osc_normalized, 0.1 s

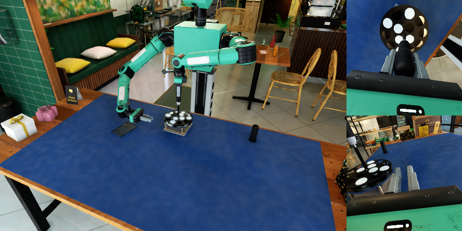R 596 -126 127, -1 100 -3, 100 1 0, 14. L 441 3 265, 0 0 -100, -97 -26 0, 35. Base. Camera 1598 478 915, -76 -34 -55, -40 91 0

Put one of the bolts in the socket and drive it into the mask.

[-0.003, -0.030, -0.010, -0.066, -0.019, 0.000, 0.75, 0.000, 0.000, 0.000, 0.000, 0.000, 0.000, 1.00, 0.000, 0.000, 0.000]
